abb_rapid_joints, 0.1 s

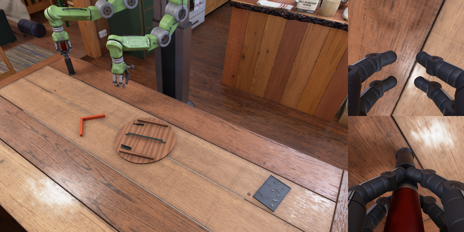R joints 23 4 65 34 44 -126 51, 531 -397 919, 1 -2 -100, 86 -50 2, 0, tips 19 -6 146, 18 7 145, -18 11 146, -18 -12 146. L joints -15 9 26 72 52 -137 -94, 523 83 860, -1 0 -100, 95 33 -1, 23, tips 18 19 147, 18 -19 147, -18 -19 146, -18 19 147. Torso joints 753. Base. Camera 1350 1019 1710, -61 -42 -68, -56 83 0
T_ROB_R: MoveAbsJ [23.4,3.6,64.8,33.8,43.8,-126.2,51.3], vmax, fine, tool0;
T_ROB_R: g_MoveTo 0.0;
T_ROB_R: Set_thumb [18.9,-5.9,145.9];
T_ROB_R: Set_index [18.4,6.9,145.3];
T_ROB_R: Set_middle [-18.4,11.2,146.1];
T_ROB_R: Set_ring [-18.4,-11.6,145.9];
T_ROB_L: MoveAbsJ [-14.6,9.3,25.8,72.1,51.6,-137.3,-94.4], vmax, fine, tool0;
T_ROB_L: g_MoveTo 22.8;
T_ROB_L: Set_thumb [18.4,19.4,146.6];
T_ROB_L: Set_index [18.4,-19.3,146.6];
T_ROB_L: Set_middle [-18.4,-19.4,146.4];
T_ROB_L: Set_ring [-18.4,19.3,146.6];
Set_torso [753.5];
Set_base [0.0,0.0,0.0];

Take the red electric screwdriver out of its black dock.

T_ROB_R: MoveAbsJ [23.5,3.8,67.7,34.1,47.6,-132.2,55.1], vmax, fine, tool0;
T_ROB_R: Set_thumb [18.0,3.4,141.3];
T_ROB_R: Set_index [18.4,-6.7,138.9];
T_ROB_R: Set_middle [-18.4,-5.1,138.6];
T_ROB_R: Set_ring [-18.4,3.5,139.3];
T_ROB_L: MoveAbsJ [-14.5,9.2,26.3,72.1,52.1,-137.9,-93.8], vmax, fine, tool0;
T_ROB_L: g_MoveTo 22.7;
T_ROB_L: Set_index [18.4,-19.2,146.7];
T_ROB_L: Set_middle [-18.4,-19.7,146.5];
T_ROB_L: Set_ring [-18.4,19.6,146.7];
Set_torso [751.0];
Set_base [0.0,0.2,0.0];
